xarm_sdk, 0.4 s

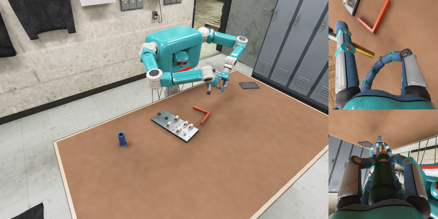R 466 -44 245, -21 73 -65, -92 7 37, 27, tips 0 -21 121, 22 0 122, 0 19 123, -19 0 122. L 438 70 134, 16 -63 -76, -99 -9 -14, 0, tips 0 6 110, 83 0 119, 0 -5 110, -76 0 122. Base. Camera 1071 -954 895, -60 48 -65, 63 78 0
right.set_servo_cartesian([466.4, -43.6, 245.1, 150.3, 41.1, -115.2])
right.set_gripper_position(184)
right.move_thumb(0.0, -21.5, 121.5)
right.move_index(21.7, 0.0, 122.1)
right.move_middle(0.0, 19.2, 122.8)
right.move_ring(-19.3, 0.0, 121.9)
left.set_servo_cartesian([437.5, 69.9, 134.0, -169.5, -39.1, -91.7])
left.set_gripper_position(0)
left.move_thumb(0.0, 5.7, 110.3)
left.move_index(82.9, 0.0, 118.9)
left.move_middle(0.0, -5.2, 110.3)
left.move_ring(-75.6, 0.0, 122.0)
base.move(0.0, 0.0, 0.0)

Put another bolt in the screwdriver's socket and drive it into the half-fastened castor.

right.set_servo_cartesian([466.3, -43.9, 246.1, 150.2, 41.1, -115.2])
right.set_gripper_position(86)
right.move_thumb(0.0, 9.0, 100.3)
right.move_index(-21.3, -2.0, 84.1)
right.move_middle(0.0, -23.7, 84.8)
right.move_ring(21.7, -2.0, 85.9)
left.set_servo_cartesian([439.2, 64.9, 143.2, -169.5, -39.1, -91.7])
left.move_thumb(0.0, 0.9, 107.0)
left.move_index(84.4, 0.0, 117.4)
left.move_middle(0.0, 3.3, 104.1)
left.move_ring(-75.5, 0.0, 122.1)
